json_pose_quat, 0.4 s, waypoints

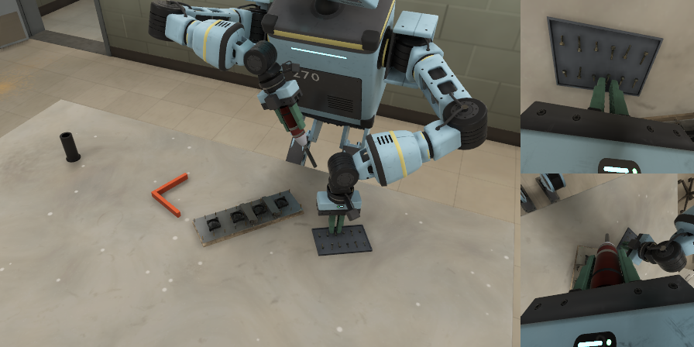R 385 16 247, 0 50 -87, 16 86 49, 37. L 496 191 20, 0 1 -100, 45 -89 -1, 9. Base. Camera 1352 357 921, -70 -32 -64, -42 91 0
{"right": {"position": [0.385, 0.016, 0.247], "rotation": [0.020, -0.080, -0.963, -0.256], "gripper": 0.037}, "left": {"position": [0.496, 0.191, 0.020], "rotation": [0.006, -0.973, -0.229, 0.001], "gripper": 0.009}, "base": [0.000, 0.000, 0.000]}

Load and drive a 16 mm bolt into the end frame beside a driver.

{"right": {"position": [0.385, 0.016, 0.248], "rotation": [0.020, -0.080, -0.963, -0.257], "gripper": 0.026}, "left": {"position": [0.496, 0.192, 0.015], "rotation": [0.006, -0.974, -0.227, -0.001], "gripper": 0.010}}
